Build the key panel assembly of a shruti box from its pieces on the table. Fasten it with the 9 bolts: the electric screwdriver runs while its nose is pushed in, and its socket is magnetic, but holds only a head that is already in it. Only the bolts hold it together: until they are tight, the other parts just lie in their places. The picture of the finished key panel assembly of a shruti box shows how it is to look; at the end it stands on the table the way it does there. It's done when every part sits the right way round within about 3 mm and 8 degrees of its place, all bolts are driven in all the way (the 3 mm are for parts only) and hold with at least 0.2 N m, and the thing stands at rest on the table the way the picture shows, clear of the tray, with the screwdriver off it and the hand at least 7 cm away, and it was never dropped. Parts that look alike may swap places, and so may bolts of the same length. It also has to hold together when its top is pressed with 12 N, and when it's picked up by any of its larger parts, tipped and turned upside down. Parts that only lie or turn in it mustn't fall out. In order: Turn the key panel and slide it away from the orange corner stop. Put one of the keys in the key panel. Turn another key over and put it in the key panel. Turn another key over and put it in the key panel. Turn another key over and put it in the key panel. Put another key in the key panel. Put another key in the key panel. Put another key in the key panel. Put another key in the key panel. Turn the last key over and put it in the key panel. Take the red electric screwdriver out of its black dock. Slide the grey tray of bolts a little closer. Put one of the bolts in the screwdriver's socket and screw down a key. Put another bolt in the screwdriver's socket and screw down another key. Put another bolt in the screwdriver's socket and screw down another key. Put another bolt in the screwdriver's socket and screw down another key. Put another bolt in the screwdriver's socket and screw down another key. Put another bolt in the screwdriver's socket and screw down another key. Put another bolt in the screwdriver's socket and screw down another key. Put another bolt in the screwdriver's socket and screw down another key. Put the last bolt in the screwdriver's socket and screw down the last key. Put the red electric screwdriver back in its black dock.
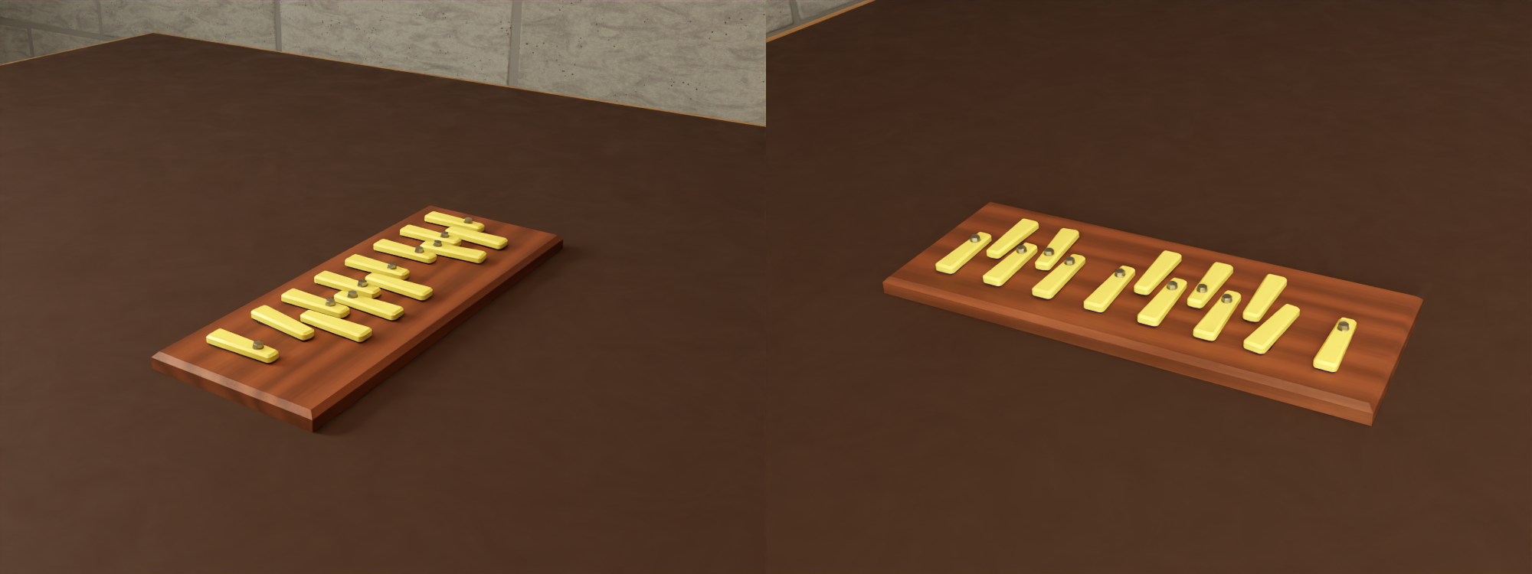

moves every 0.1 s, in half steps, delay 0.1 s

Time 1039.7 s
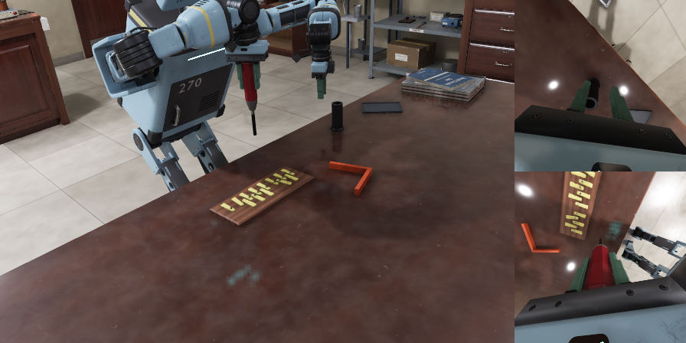C528 R487612584500600500403500525033e421571543 L546651660500600500529500596033e556586735

L500500500500500500497 B501530500
L502502501 B500531500
L502502501500500500497 B500533499
B500534499
B500536500
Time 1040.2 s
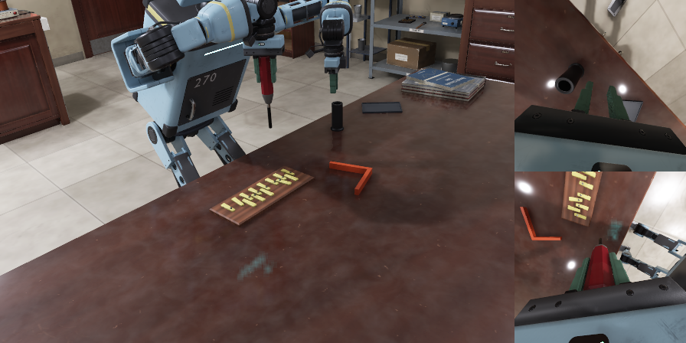C528 R499612596500600500403500525033e433571554 L558651671501600500529500596027e569586746

L500500500 B500537500
B501538499
B501539499
L500500500500500500503 B500539500
L500500500 B500539500
